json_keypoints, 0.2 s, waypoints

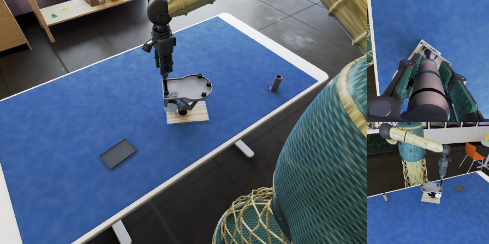R 688 276 357, 4 -1 -100, 100 0 4, 34. Base. Camera -41 544 981, 55 -27 -79, -44 -90 0
{"arm": {"points": [682.9, 276.9, 476.8, 660.9, 275.5, 355.8, 714.5, 275.7, 358.0]}, "base": [0.0, 0.0, 0.000]}

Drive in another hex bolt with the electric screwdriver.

{"arm": {"points": [683.4, 276.9, 477.7, 678.4, 275.6, 357.4, 698.3, 275.6, 358.2]}}
